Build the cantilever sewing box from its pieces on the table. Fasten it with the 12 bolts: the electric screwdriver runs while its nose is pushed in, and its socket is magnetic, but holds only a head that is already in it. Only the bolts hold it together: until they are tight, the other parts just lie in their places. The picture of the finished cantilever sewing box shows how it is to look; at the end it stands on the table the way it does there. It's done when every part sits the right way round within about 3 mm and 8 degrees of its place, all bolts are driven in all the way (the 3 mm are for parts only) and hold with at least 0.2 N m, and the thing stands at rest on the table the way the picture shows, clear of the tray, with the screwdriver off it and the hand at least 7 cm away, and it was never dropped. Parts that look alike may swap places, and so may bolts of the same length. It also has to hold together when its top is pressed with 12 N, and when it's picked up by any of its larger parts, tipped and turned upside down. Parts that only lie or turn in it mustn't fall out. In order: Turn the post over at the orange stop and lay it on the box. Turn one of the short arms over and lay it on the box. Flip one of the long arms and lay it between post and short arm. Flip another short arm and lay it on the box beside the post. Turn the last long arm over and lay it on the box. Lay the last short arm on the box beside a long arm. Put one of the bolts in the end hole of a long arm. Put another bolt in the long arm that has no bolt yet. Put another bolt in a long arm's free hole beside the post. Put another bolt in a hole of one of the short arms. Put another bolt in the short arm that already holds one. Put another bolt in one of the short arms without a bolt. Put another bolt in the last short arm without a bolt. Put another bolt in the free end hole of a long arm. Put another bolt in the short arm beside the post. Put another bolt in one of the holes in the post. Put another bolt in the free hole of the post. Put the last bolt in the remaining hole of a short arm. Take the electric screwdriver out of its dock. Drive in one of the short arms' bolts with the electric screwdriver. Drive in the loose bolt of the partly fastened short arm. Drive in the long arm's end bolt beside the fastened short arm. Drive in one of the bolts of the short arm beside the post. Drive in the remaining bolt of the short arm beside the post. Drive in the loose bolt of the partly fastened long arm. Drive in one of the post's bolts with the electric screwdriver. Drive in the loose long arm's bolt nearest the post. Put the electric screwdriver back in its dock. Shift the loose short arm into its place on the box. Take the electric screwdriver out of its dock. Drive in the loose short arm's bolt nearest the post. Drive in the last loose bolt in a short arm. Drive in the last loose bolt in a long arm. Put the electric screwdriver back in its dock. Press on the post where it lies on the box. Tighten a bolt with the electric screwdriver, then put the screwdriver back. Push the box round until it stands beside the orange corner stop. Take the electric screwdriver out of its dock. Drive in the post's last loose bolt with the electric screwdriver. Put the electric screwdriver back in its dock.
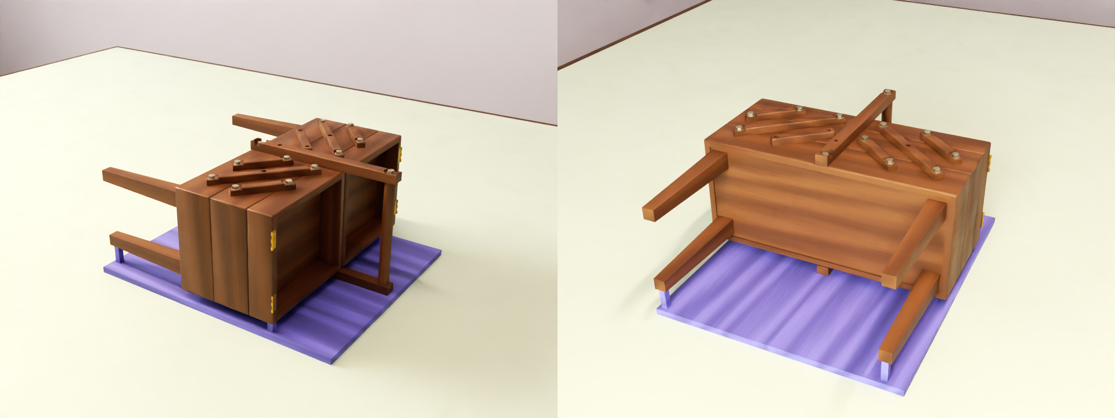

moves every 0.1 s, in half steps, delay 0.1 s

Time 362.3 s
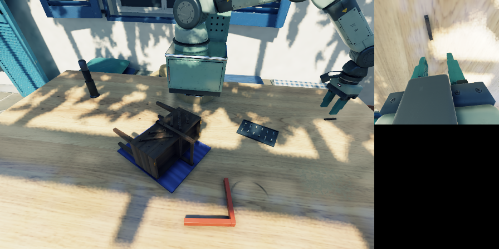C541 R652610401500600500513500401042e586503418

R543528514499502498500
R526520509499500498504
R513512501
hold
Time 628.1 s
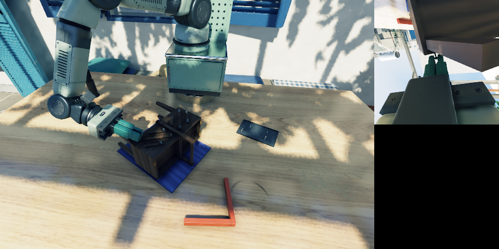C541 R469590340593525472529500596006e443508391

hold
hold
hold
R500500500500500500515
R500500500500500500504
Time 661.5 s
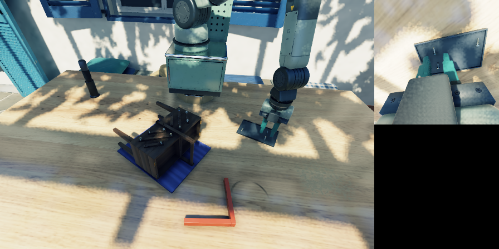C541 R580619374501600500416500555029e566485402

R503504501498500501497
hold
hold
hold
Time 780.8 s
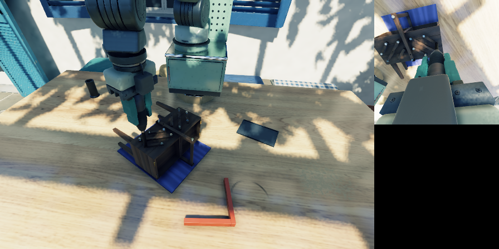C541 R473569334499600500440499420032e483461398

hold
hold
hold
hold
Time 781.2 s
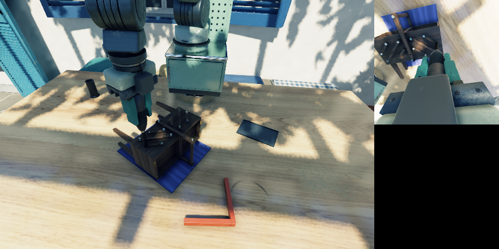C541 R473569334499600500440499420032e483461398

hold
hold
hold
hold
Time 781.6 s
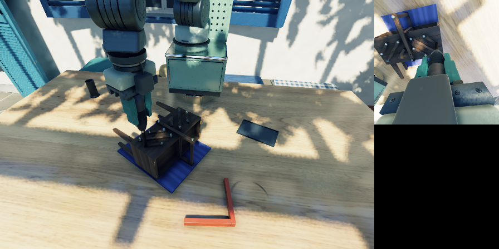C541 R473569334499600500440499420032e483461398

hold
hold
hold
hold
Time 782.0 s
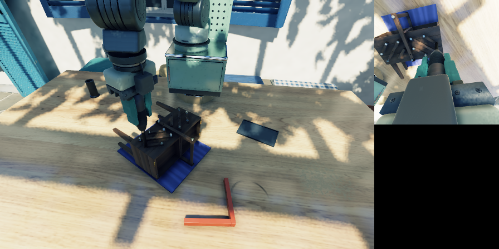C541 R473569334499600500440499420032e483461398

hold
hold
hold
hold
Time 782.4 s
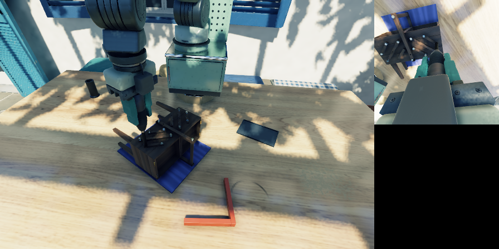C541 R473569334499600500440499420032e483461398

hold
hold
hold
hold
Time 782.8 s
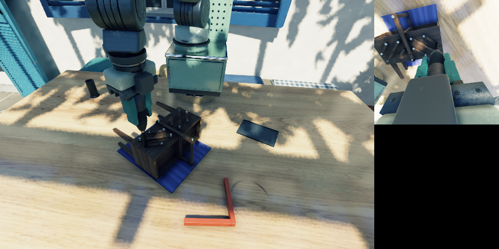C541 R473569334499600500440499420032e483461398

hold
hold
hold
hold
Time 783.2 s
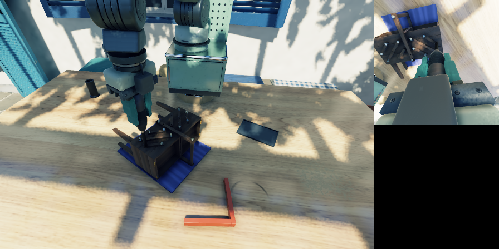C541 R473569334499600500440499420032e483461398

hold
hold
hold
hold
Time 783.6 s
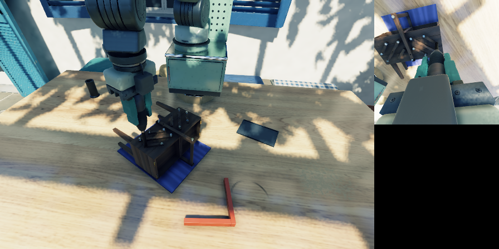C541 R473569334499600500440499420032e483461398

hold
R500498500
R500462500
R498438504
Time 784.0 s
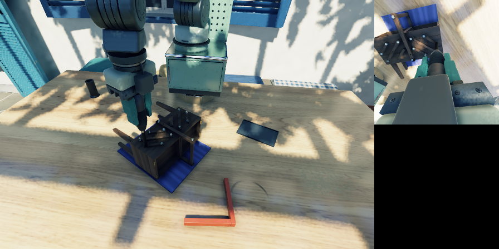C541 R473568334499600500440499420032e483461399

R494448509
R489480512
R485494517
R483494518
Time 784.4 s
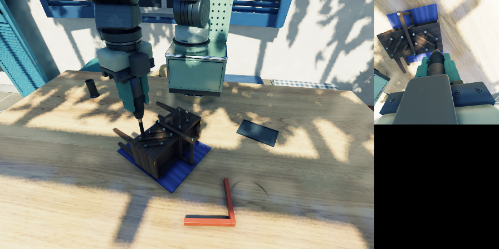C541 R472560336500600499440499420032e483457403

R482494517
R487496513
hold
hold
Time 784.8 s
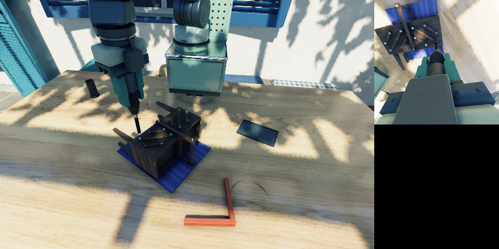C541 R469559339500600499440499420032e482455406

R500498500
hold
hold
hold
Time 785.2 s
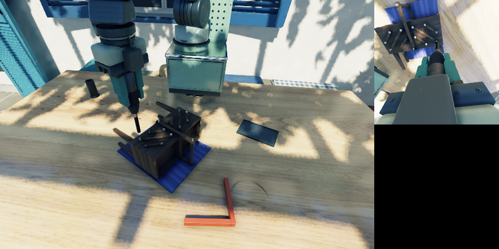C541 R469559339500600500440499420032e482455406

hold
hold
hold
hold
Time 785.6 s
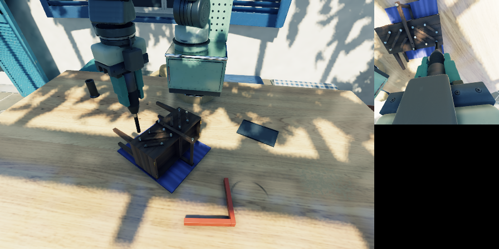C541 R469559339500600500440499420032e482455406

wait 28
R498502501
R497508502
R497518502
R497524502
R497526502
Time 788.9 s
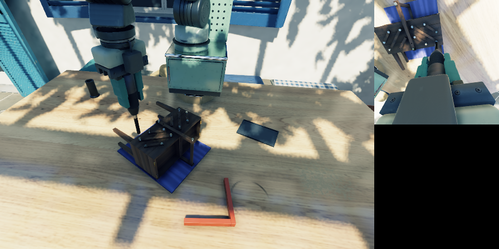C541 R468561339500600499440499420032e482456405

R498520504
R498512501
R498504501
R500502500
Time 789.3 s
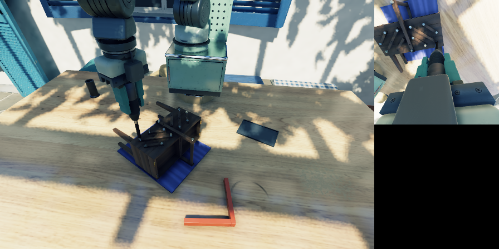C541 R468565340500600500440499420032e481457404

R500502500
hold
hold
hold
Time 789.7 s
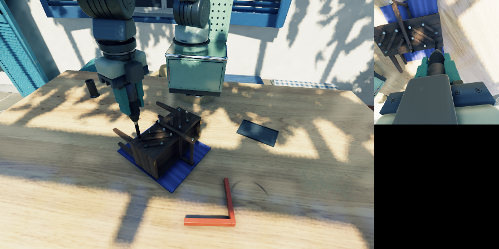C541 R468566340500600499440499420032e481458404

hold
hold
hold
hold
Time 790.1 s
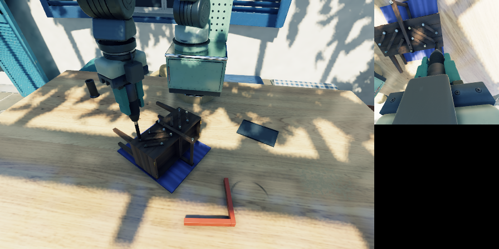C541 R468566340500600499440499420032e481458404

hold
hold
hold
hold
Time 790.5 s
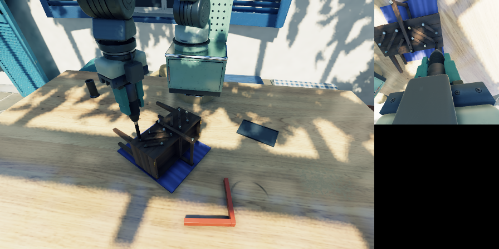C541 R468566340500600499440499420032e481458404

hold
hold
hold
hold
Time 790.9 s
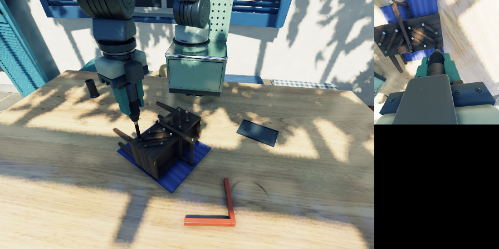C541 R468566340500600499440499420032e481458404

hold
hold
hold
hold
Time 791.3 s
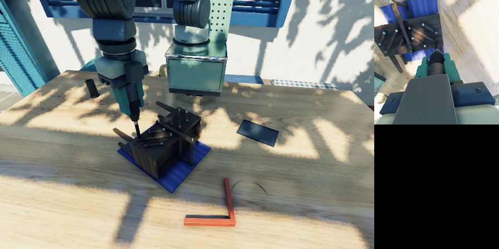C541 R468566340500600499440499420032e481458404

hold
hold
hold
hold
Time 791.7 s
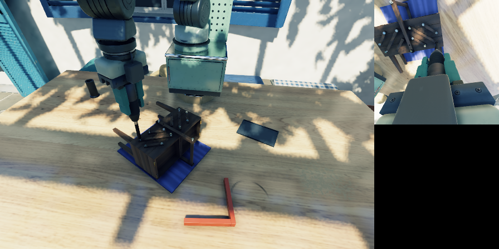C541 R468566340500600499440499420032e481458404

R500504500
R500506500
R500508500
hold
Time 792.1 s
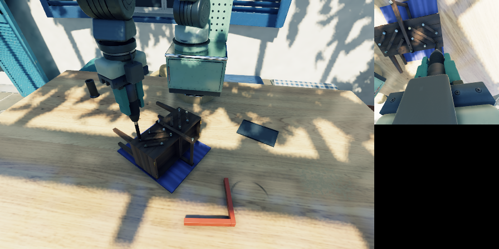C541 R468566340500600499440499420032e481458403

R498506501
R499508503
hold
R500508500
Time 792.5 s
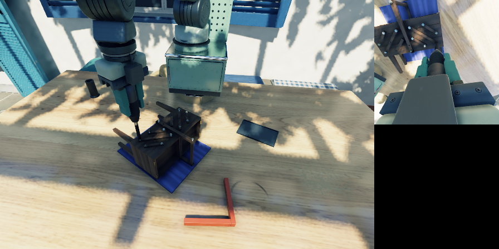C541 R467567340500600499440499420032e480458403

hold
R500508500
hold
R498508501
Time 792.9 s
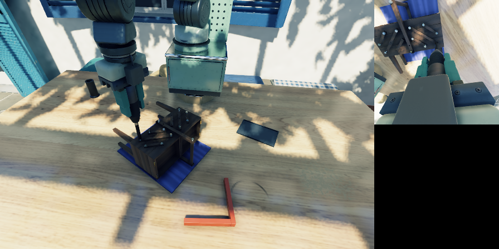C541 R468567340500600500440500420032e480458403

hold
hold
R500506500501500502500
hold
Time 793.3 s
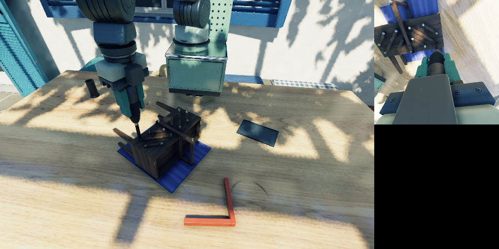C541 R468567340500600499440500420032e480458403

hold
hold
R498506501
hold
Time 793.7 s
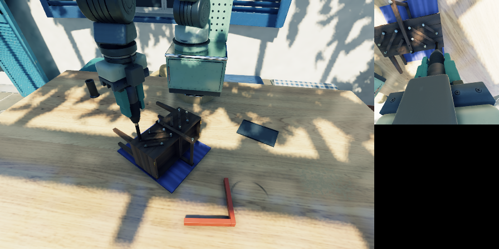C541 R468567340500600500440500420032e480458403

hold
hold
R498508501
hold
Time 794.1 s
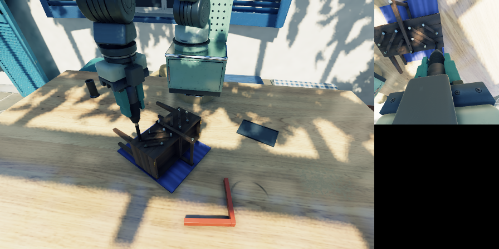C541 R468567340500600500440500420032e480458403

R498508501
R498508501
hold
R498508501
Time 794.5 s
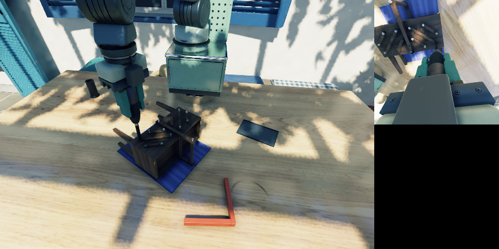C541 R468568340500600500440500420032e480458403

hold
R498510501
hold
hold
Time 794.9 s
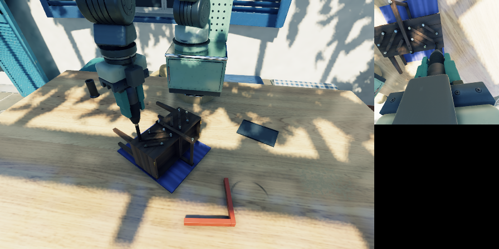C541 R468568340500600500440500420032e480459402

hold
hold
hold
hold
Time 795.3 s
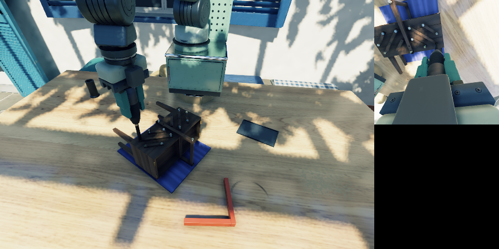C541 R468568340500600500440500420032e480459402

R498508501
hold
hold
R498510501
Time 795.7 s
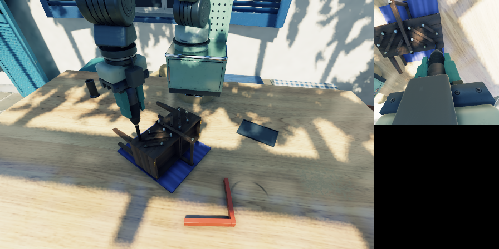C541 R468568340500600500440500420032e480459402

hold
R498508501
hold
hold
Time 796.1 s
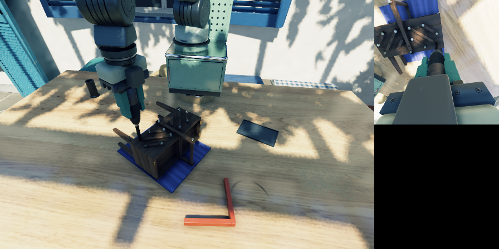C541 R468568340500600500440500420032e480459402

hold
R498508501
hold
R498510501
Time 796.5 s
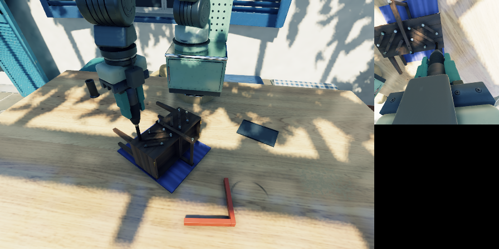C541 R468568340500600500440500420032e480459402

hold
R498508501
hold
hold
